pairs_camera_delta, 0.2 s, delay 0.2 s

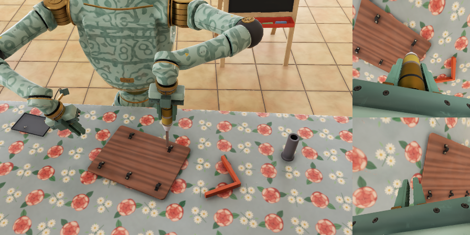R -354 52 1260, 42 55 72, 90 -29 -31, 9. L -31 -5 1154, -1 71 70, 100 7 -5, 37. Base. Camera 1012, -1 -71 -71

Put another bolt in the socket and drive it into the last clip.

R: position x=-66 y=-22 z=+18 rotation rx=-15.9 ry=-27.8 rz=-25.0 grip=+1 | L: position x=+2 y=+7 z=+6 rotation rx=+0.1 ry=+0.7 rz=-0.7 grip=-10 | base forward=+0 left=+0 turn_left=+0.0
